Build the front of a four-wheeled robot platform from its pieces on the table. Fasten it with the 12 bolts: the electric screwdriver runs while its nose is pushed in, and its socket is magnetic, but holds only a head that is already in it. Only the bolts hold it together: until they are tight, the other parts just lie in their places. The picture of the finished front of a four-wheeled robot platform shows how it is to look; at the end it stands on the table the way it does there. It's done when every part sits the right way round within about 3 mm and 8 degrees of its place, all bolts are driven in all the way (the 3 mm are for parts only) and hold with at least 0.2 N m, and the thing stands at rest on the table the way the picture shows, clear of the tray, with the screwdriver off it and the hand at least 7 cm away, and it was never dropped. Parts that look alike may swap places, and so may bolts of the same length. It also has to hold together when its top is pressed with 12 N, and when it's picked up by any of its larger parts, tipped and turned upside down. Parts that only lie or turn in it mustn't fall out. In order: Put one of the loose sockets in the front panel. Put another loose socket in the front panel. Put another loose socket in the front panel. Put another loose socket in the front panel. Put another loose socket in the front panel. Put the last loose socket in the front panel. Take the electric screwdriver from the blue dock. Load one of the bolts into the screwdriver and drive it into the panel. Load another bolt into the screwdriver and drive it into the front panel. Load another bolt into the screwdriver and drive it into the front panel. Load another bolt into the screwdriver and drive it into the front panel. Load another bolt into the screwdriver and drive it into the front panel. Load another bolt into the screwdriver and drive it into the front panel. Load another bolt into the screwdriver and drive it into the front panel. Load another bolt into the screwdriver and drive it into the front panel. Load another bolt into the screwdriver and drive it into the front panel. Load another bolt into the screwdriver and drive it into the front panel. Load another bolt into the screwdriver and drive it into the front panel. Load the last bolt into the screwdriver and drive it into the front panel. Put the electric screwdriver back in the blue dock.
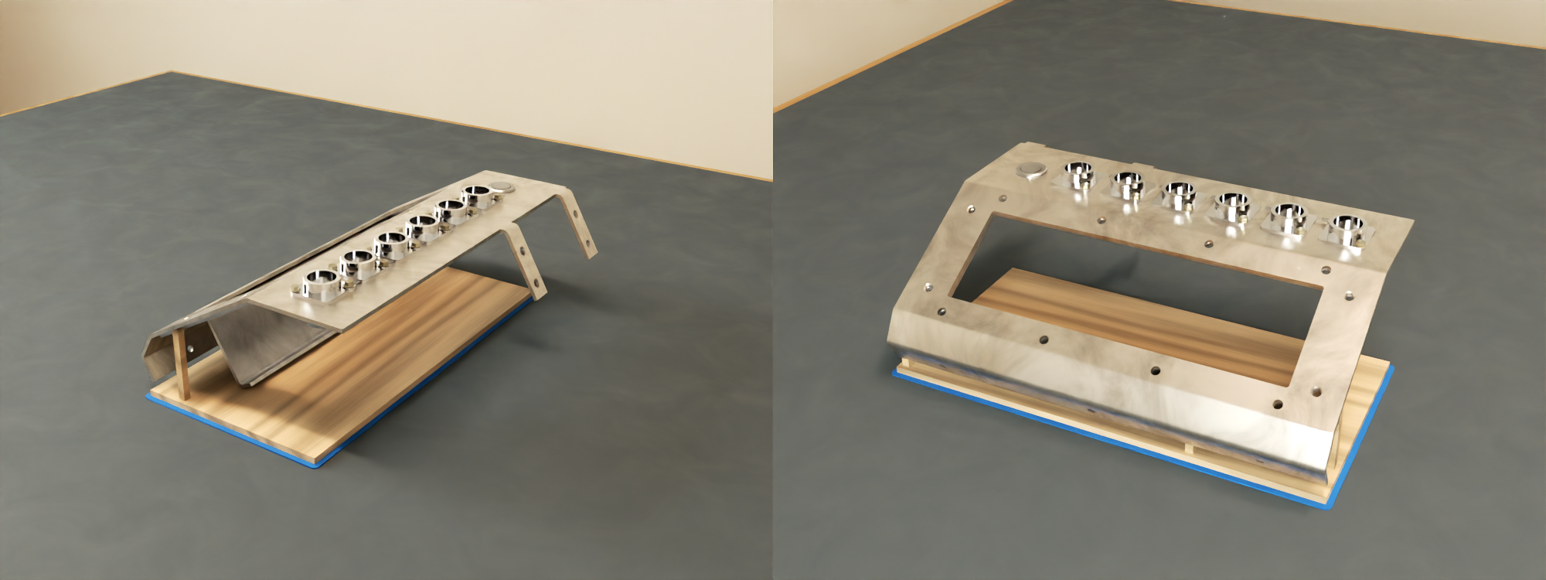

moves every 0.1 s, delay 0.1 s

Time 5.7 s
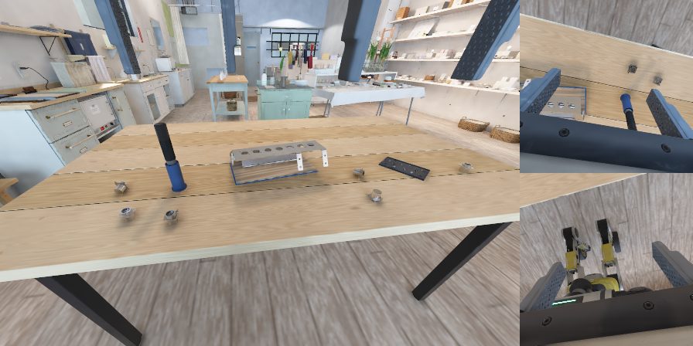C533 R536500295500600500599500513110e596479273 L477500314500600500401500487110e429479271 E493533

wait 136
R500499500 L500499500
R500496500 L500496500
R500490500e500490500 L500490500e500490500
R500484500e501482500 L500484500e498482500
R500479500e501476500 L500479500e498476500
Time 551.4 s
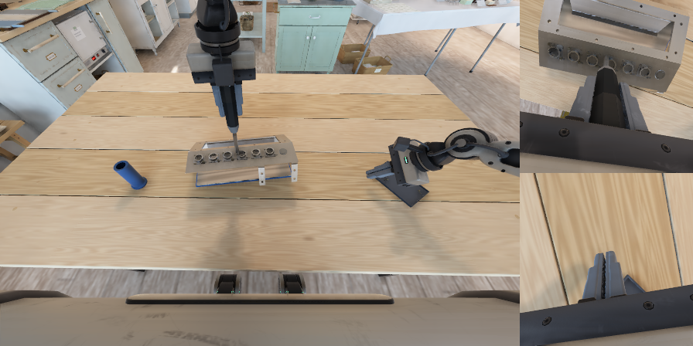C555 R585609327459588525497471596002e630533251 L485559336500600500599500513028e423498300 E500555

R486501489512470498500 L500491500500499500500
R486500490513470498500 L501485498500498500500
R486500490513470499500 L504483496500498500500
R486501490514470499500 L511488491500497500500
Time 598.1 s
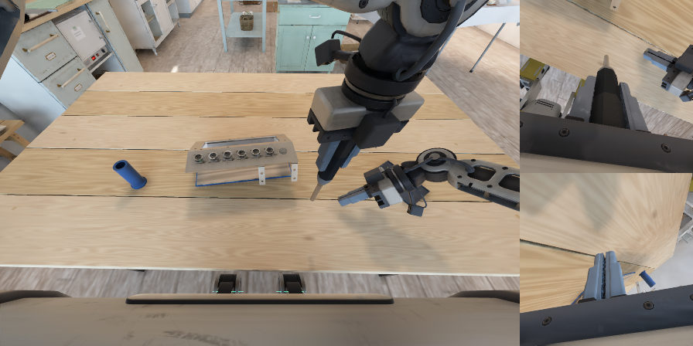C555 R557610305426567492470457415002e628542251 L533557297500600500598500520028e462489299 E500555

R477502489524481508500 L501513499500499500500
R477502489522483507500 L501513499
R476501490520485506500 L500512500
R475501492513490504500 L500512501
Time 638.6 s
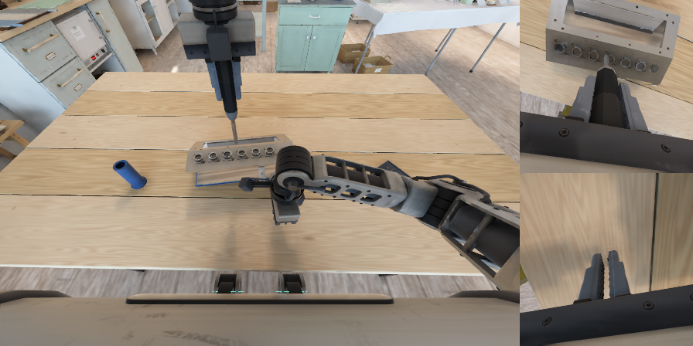C555 R513613296493600499489500599008e587571284 L486549336500600500599500513028e423494299 E500555

R503505500499501510500
R503505501499500512500
R503505501499500510500
R502504500499500507500
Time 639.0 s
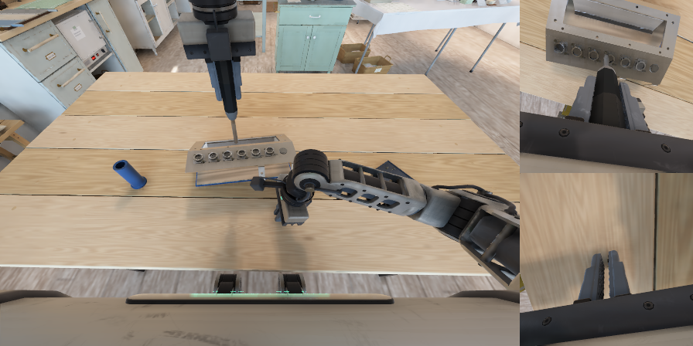C555 R515615296478598498489500599008e595571278 L486549336500600500599500513028e423494299 E500555

R500503500500500504500
R500504500500500502500
R500504500
R500504500
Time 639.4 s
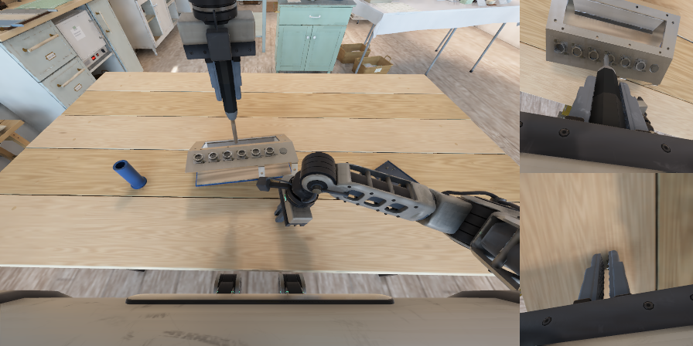C555 R515617296474597497489500599008e597571276 L486549336500600500599500513028e423494299 E500555

R500504500
R500503500
R500502500
R500502500500500500492
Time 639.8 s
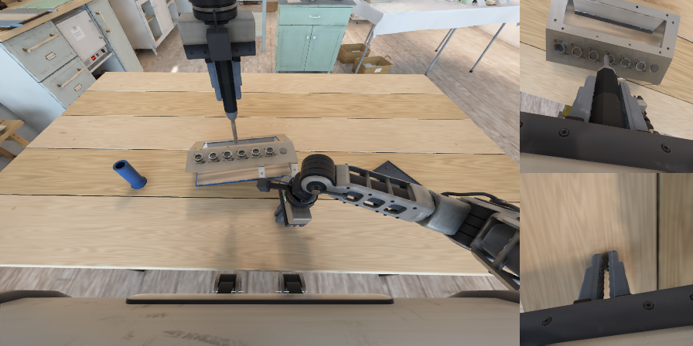C555 R515618296474597497489500599008e597571276 L486549336500600500599500513028e423494299 E500555

hold
hold
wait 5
R500501500
R500496500
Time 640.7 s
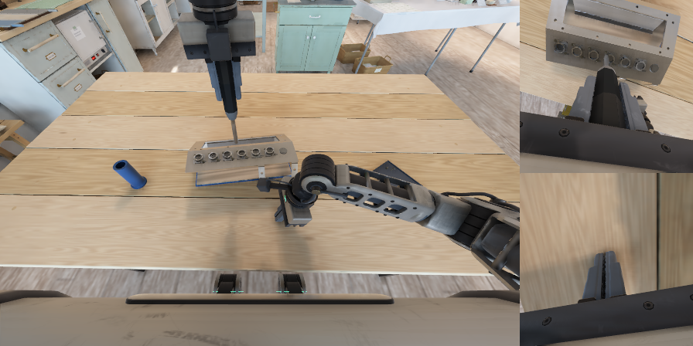C555 R515618296474597497489500599002e597571276 L486549336500600500599500513028e423494299 E500555

R500491500
R500488500
R500488500
R499492500
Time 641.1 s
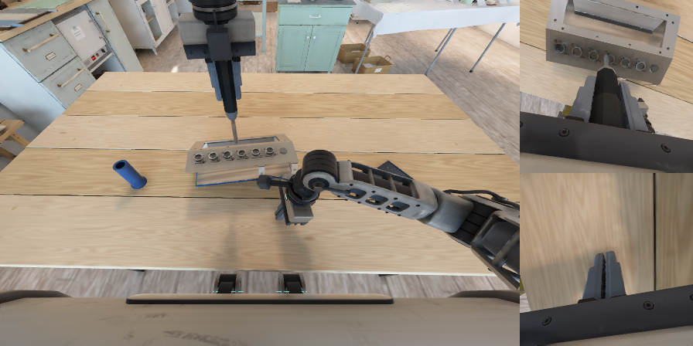C555 R515614296474597498489500599002e597571276 L486549336500600500599500513028e423494299 E500555

hold
hold
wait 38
R501498500500499500500
R503491500501497501500
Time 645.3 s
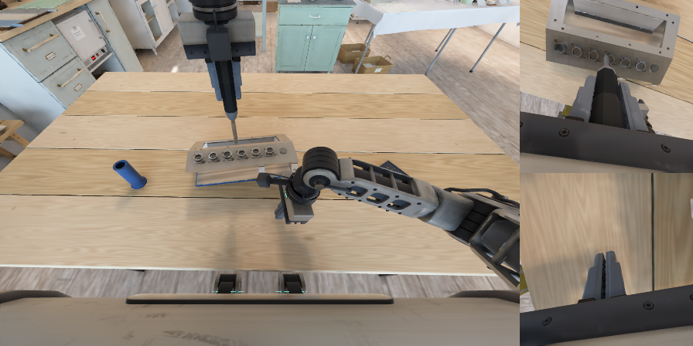C555 R515613296474597497489500599002e597570277 L486549336500600500599500513028e423494299 E500555

R504488500502492502500
R506493500505484505500
R508498500507477508500
R509501500508473509500
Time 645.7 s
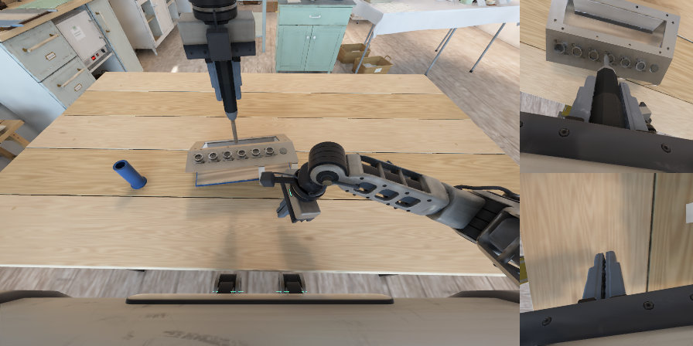C555 R516609296471596497476495597002e600568277 L486549336500600500599500513028e423494299 E500555

R508501500510472509500
R508502501511473509500e519486489
R507501501511473509500
R507501501512473509500
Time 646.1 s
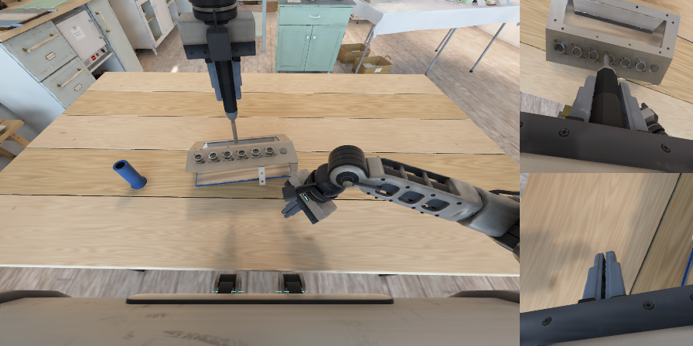C555 R520610296460591496442478579002e609563272 L486549336500600500599500513028e423494299 E500555

R507501500513473510500
R507501500514474510500
R507501500515475510500
R507501500516475509500
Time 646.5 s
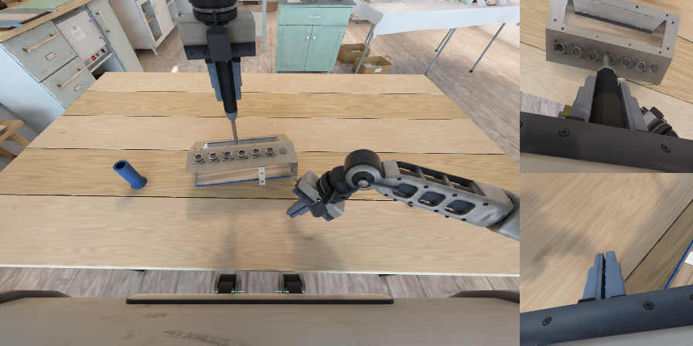C555 R523610297449586495422456545002e615558267 L486549336500600500599500513028e423494299 E500555

R507501500517475509500
R507501500517476510500
R506501500518476510500
R506500501519477510500
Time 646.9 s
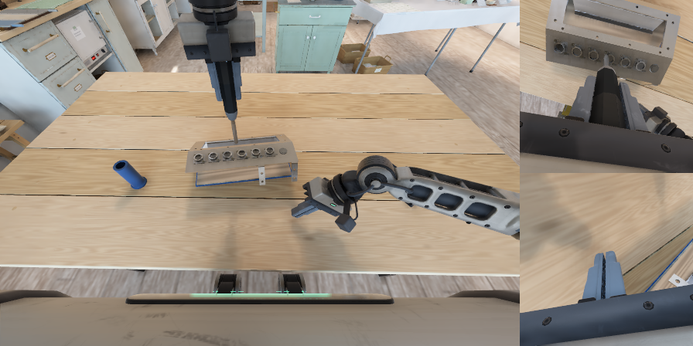C555 R526611297437578494422437498002e620555261 L486549336500600500599500513028e423494299 E500555

R506499500520478510500
R507500500520478510500
R507500500521478510500
R507500500521479510500
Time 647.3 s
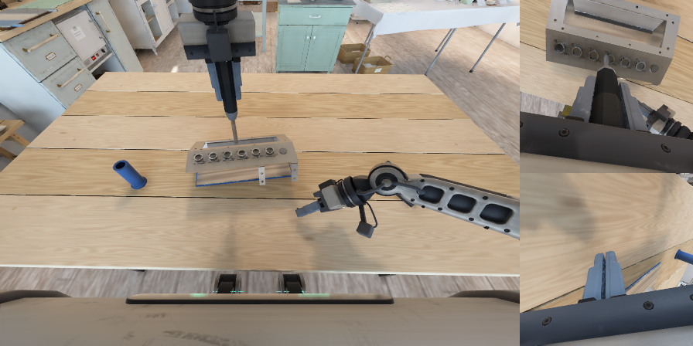C555 R528611297430571494437434460002e622553257 L486549336500600500599500513028e423494299 E500555

R507500500522480510500
R507501500523481510500
R508500500523482510500
R508500500524482510500
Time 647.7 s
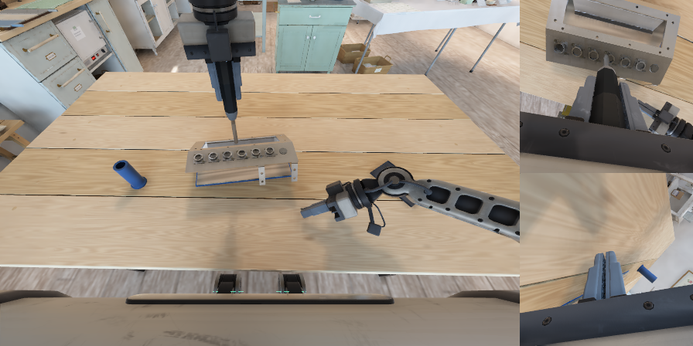C555 R531611297422562493463445425002e623553253 L486549336500600500599500513028e423494299 E500555

R508501500525483510500
R508501500525483511500
R508501500524484510500
R506500500523486509500
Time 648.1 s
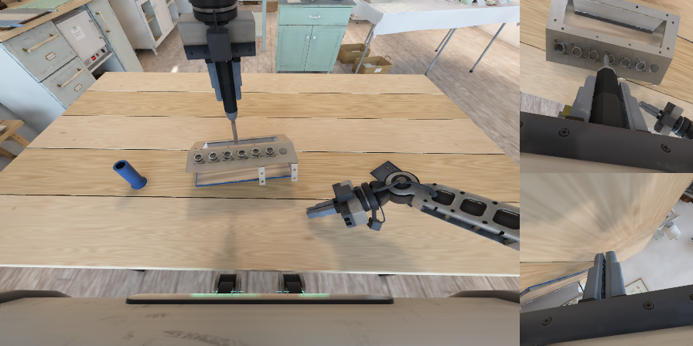C555 R535611297415551492492472404002e624555249 L486549336500600500599500513028e423494299 E500555

R501500500520489508500
R493501499512494505500
R490501499505498502500
R493500499
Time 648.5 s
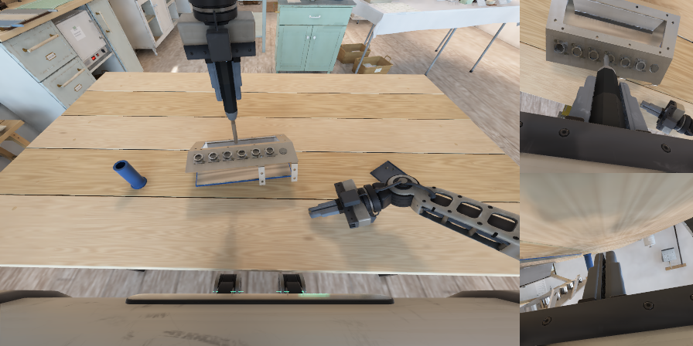C555 R535611297410544492509499400002e622558247 L486549336500600500599500513028e423494299 E500555

hold
R500500500
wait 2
L501499499
L507497494500498500500
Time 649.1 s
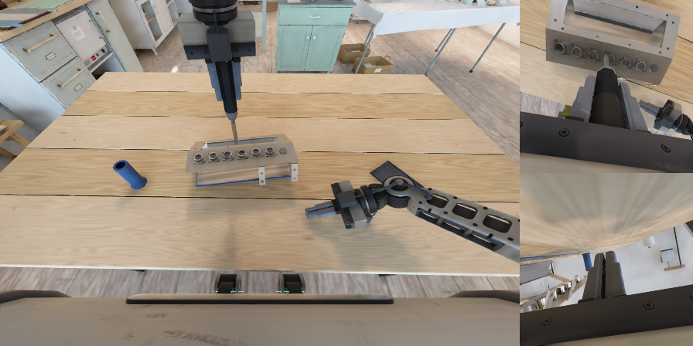C555 R534611297410544492509500400002e622559248 L486549336500600500599500513028e423494299 E500555

L515496488500495500500
L524496480500493500500
L531497474500491500500e520488500
L537498470500488500500
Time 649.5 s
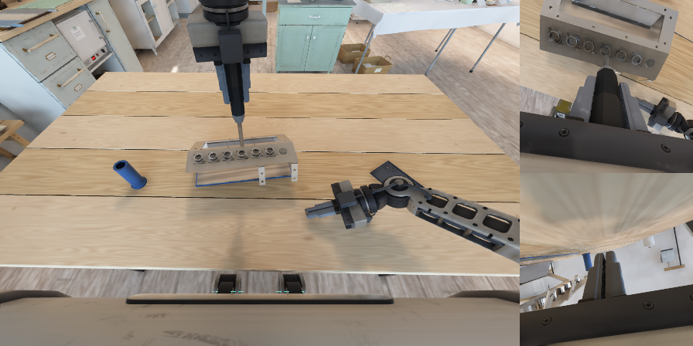C555 R534611297410544492509500400002e622559248 L491548331500600500598500519028e426492299 E500555

L540499467500485500500
L542499466500484500500
L542498466500484500500
L542498465500483499500
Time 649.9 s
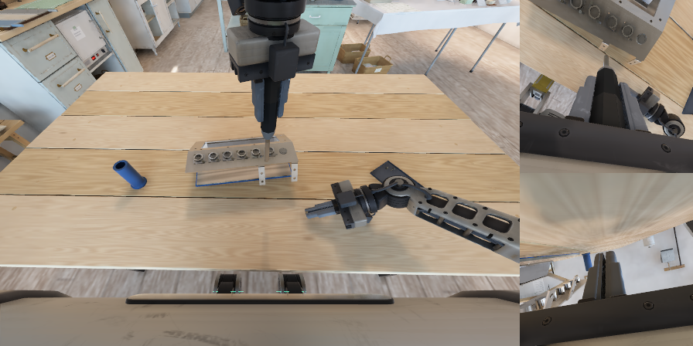C555 R534611297410544492509500400002e622559248 L508548317500600500592500539028e439487299 E500555

L541499466500482499500
L540505467499481500500
L536514470499481500500
L524528479500483500500
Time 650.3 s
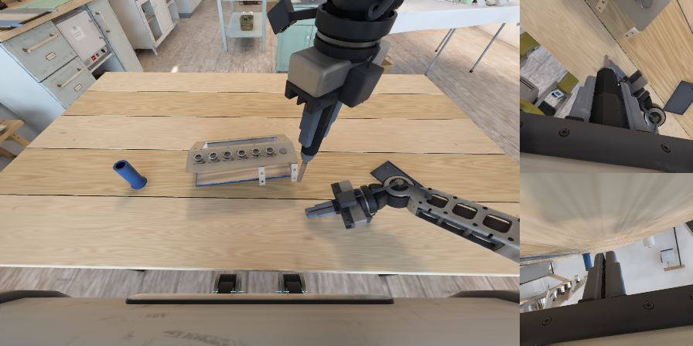C555 R534611297410544492509500400002e622559248 L526549303500600500579500562028e455483297 E500555

L512538489500486499500
L504539496500489499500
L501533499500492500500
L500522500
